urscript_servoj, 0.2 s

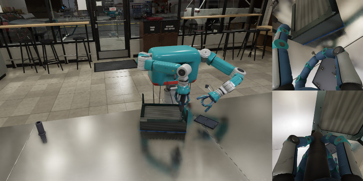R joints 99 35 -80 61 102 -90 -85, 576 -131 218, 1 2 -100, -66 75 0, 25, tips 0 -19 122, 19 0 122, 0 19 122, -19 0 122. L joints 56 48 -54 95 -71 50 -134, 486 66 125, 2 -82 -57, -99 -8 7, 0, tips 0 5 111, 76 0 122, 0 -6 111, -75 0 122. Torso joints 385. Base. Camera 1484 -544 793, -89 12 -45, 15 99 -3
servoj([1.7324, 0.6101, -1.4035, 1.0720, 1.7859, -1.5665, -1.4806]) # right
rq_move(205) # right
set_thumb([0.000, -0.019, 0.122]) # right
set_index([0.019, 0.000, 0.122]) # right
set_middle([0.000, 0.019, 0.122]) # right
set_ring([-0.019, 0.000, 0.122]) # right
servoj([0.9817, 0.8300, -0.9375, 1.6608, -1.2470, 0.8808, -2.3401]) # left
rq_move(255) # left
set_thumb([0.000, 0.005, 0.111]) # left
set_index([0.076, 0.000, 0.122]) # left
set_middle([0.000, -0.006, 0.111]) # left
set_ring([-0.075, 0.000, 0.122]) # left
set_torso([0.385])
set_base([0.000, 0.000, 0.0000])

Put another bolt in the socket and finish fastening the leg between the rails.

servoj([1.7202, 0.6044, -1.4087, 1.0676, 1.7851, -1.5610, -1.4843]) # right
rq_move(234) # right
set_thumb([-0.002, 0.006, 0.106]) # right
set_index([-0.010, -0.004, 0.104]) # right
set_middle([-0.007, -0.014, 0.098]) # right
set_ring([0.016, -0.003, 0.096]) # right
servoj([0.9388, 0.8110, -0.8894, 1.6602, -1.2050, 0.8754, -2.4678]) # left
set_thumb([0.000, 0.001, 0.107]) # left
set_middle([0.000, 0.001, 0.106]) # left
set_base([0.000, 0.000, 0.0001])
